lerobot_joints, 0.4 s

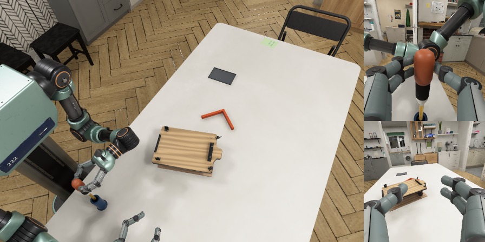R joints 34 -1 72 86 -79 17, 633 -3 272, 20 98 -1, 98 -20 -2, 56, tips 0 -37 146, 12 36 147, -12 36 147. L joints -2 -6 121 88 -104 30, 337 -13 268, -19 -98 -4, -98 19 1, 27, tips 0 22 145, 12 -22 146, -12 -22 146. Torso joints 679. Base. Camera 838 -58 1088, -32 46 -83, 86 50 -5
{"right_j1.pos": 33.7, "right_j2.pos": -0.7, "right_j3.pos": 72.3, "right_j4.pos": 85.7, "right_j5.pos": -78.9, "right_j6.pos": 17.1, "right_grip.pos": 44, "right_thumb_x.pos": 0.0, "right_thumb_y.pos": -37.3, "right_thumb_z.pos": 145.8, "right_index_x.pos": 11.5, "right_index_y.pos": 35.7, "right_index_z.pos": 146.7, "right_middle_x.pos": -11.5, "right_middle_y.pos": 35.6, "right_middle_z.pos": 146.7, "left_j1.pos": -1.5, "left_j2.pos": -6.3, "left_j3.pos": 121.3, "left_j4.pos": 88.4, "left_j5.pos": -104.1, "left_j6.pos": 30.1, "left_grip.pos": 22, "left_thumb_x.pos": 0.0, "left_thumb_y.pos": 21.8, "left_thumb_z.pos": 145.0, "left_index_x.pos": 11.5, "left_index_y.pos": -22.4, "left_index_z.pos": 145.7, "left_middle_x.pos": -11.5, "left_middle_y.pos": -22.4, "left_middle_z.pos": 146.1, "t1.pos": 678.5, "forward.pos": 0.0, "left.pos": 0.0, "turn_left.pos": 0.0}

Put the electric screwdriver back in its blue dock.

{"right_j1.pos": 33.7, "right_j2.pos": -0.7, "right_j3.pos": 72.3, "right_j4.pos": 85.8, "right_j5.pos": -78.9, "right_j6.pos": 17.1, "right_grip.pos": 45, "right_thumb_x.pos": 0.0, "right_thumb_y.pos": -37.6, "right_thumb_z.pos": 145.9, "right_index_x.pos": 11.5, "right_index_y.pos": 35.8, "right_index_z.pos": 146.7, "right_middle_x.pos": -11.5, "right_middle_y.pos": 35.9, "right_middle_z.pos": 146.7, "left_j1.pos": -4.8, "left_j2.pos": -5.7, "left_j3.pos": 114.3, "left_j4.pos": 86.6, "left_j5.pos": -103.7, "left_j6.pos": 19.7, "left_grip.pos": 10, "left_thumb_x.pos": 0.0, "left_thumb_y.pos": -10.9, "left_thumb_z.pos": 128.2, "left_index_x.pos": 11.5, "left_index_y.pos": 2.8, "left_index_z.pos": 135.6, "left_middle_x.pos": -11.5, "left_middle_y.pos": 6.2, "left_middle_z.pos": 133.2, "t1.pos": 678.6, "forward.pos": 0.0, "left.pos": 0.3, "turn_left.pos": 0.0}
